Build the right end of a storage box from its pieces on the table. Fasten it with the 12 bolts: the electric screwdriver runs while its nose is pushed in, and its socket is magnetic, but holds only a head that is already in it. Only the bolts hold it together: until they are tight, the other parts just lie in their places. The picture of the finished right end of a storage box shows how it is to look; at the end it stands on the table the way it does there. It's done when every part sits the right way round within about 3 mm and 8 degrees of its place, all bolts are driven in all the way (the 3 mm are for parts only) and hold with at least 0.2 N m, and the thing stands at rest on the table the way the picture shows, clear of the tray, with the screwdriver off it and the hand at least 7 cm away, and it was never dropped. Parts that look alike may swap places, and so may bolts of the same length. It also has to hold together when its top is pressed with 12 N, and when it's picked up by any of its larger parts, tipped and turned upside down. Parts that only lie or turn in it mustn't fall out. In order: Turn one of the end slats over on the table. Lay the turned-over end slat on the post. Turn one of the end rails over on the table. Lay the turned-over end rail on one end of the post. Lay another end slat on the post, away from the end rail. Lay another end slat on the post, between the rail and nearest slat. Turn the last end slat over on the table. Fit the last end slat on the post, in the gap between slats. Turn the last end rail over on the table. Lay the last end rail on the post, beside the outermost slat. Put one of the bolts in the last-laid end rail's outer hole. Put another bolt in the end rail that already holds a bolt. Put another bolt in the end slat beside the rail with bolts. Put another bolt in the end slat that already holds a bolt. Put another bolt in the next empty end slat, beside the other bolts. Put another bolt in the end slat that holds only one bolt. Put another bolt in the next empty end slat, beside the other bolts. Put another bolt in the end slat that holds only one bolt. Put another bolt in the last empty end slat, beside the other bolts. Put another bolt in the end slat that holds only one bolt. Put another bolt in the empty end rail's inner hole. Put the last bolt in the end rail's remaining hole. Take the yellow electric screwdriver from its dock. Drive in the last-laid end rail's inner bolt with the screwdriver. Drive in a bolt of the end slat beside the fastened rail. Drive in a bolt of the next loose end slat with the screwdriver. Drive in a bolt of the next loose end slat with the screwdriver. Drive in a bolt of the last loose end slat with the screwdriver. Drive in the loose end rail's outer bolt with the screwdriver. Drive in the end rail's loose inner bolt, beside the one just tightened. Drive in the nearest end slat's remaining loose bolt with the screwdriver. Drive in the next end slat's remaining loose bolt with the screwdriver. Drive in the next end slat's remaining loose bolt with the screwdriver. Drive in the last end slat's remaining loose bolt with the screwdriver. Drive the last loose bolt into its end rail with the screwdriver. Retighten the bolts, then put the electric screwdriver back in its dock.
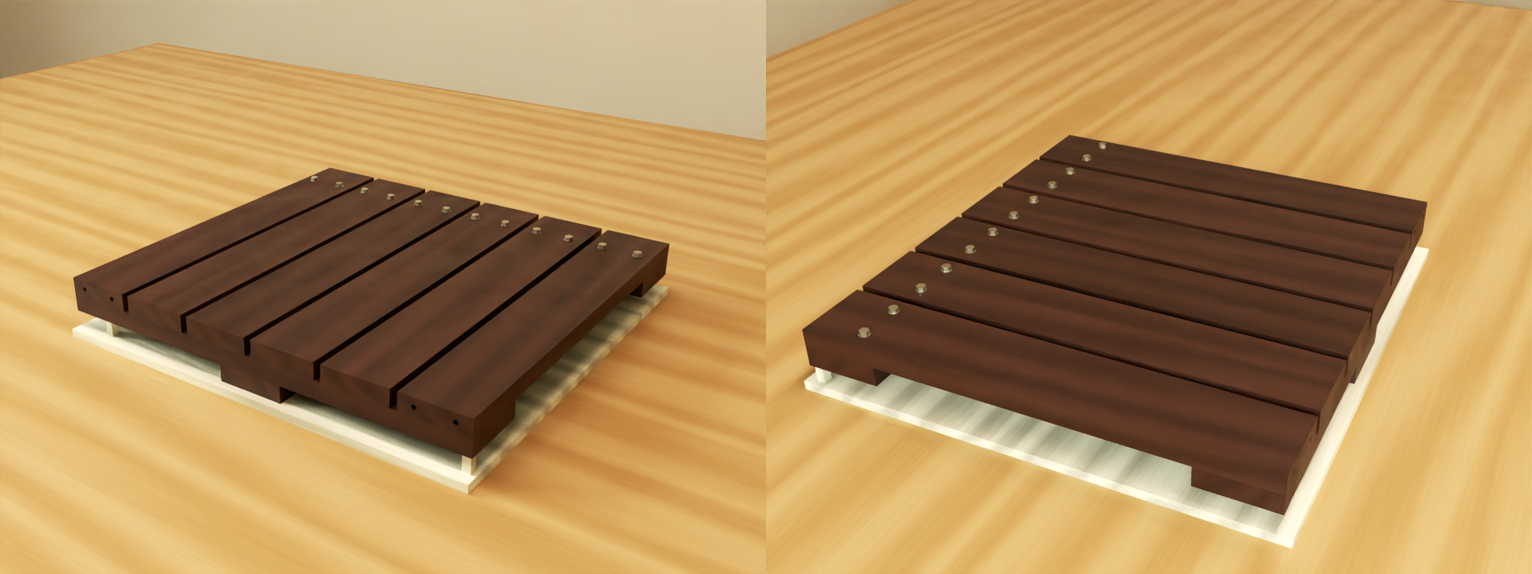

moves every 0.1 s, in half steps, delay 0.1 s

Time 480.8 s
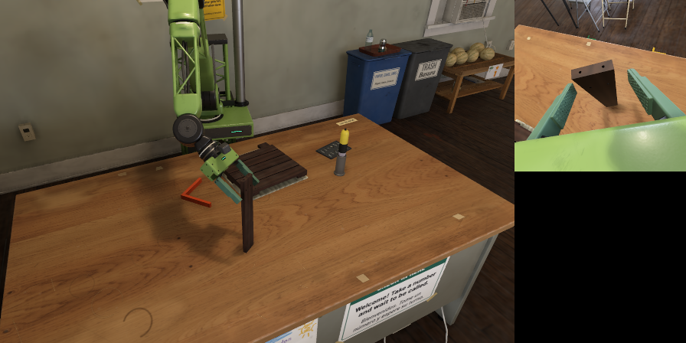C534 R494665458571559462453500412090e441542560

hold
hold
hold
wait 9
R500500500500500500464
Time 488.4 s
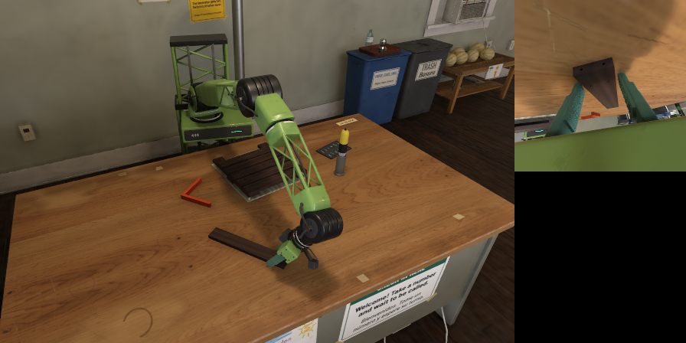C534 R512723449450582528452501412058e500615522

R500498500500500500504
R498478501
R496460501499500496506
R484458509490500483500
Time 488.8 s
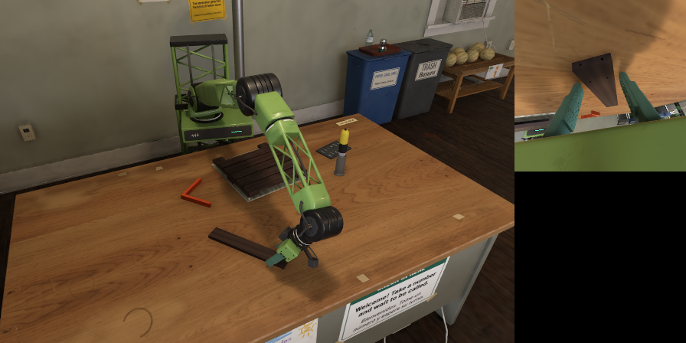C534 R512720449450582528452501412066e500614523

R472470515484500470500
R463478521479500461500
R461498521477502457500
R462506522476502456505
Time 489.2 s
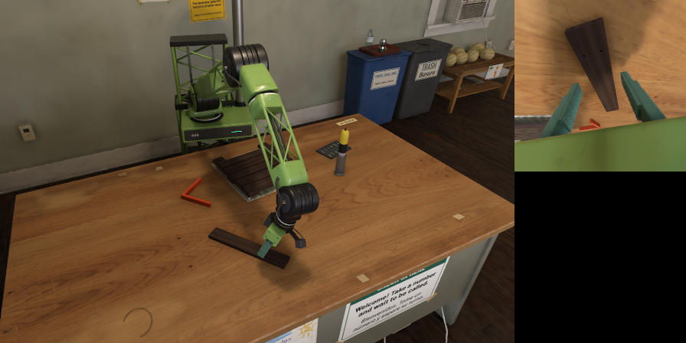C534 R505715452471594517453501412067e490593529

R465514520476500456500
R470522514479500463500
R480526507488500479500
R492528503497500492500
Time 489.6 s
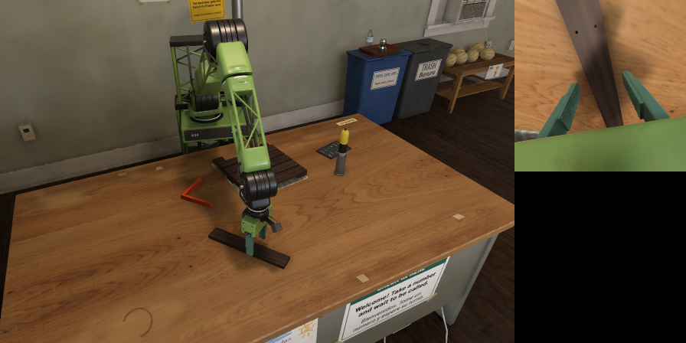C534 R498718456499600501452500412072e474575535

R500516500
hold
hold
hold
hold
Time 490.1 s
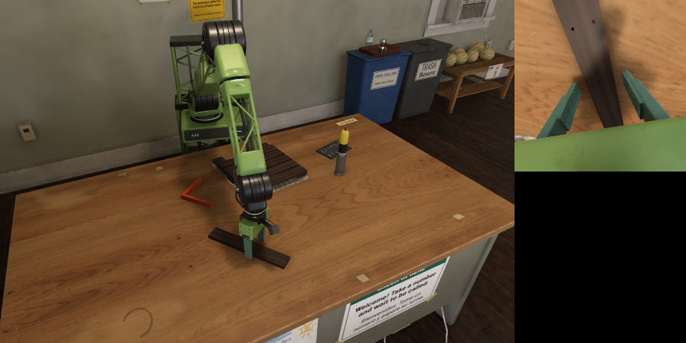C534 R498721456500600501453501412072e473576534

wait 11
R500500500500500500493
R500502500
R500506500500500500488
R500508500
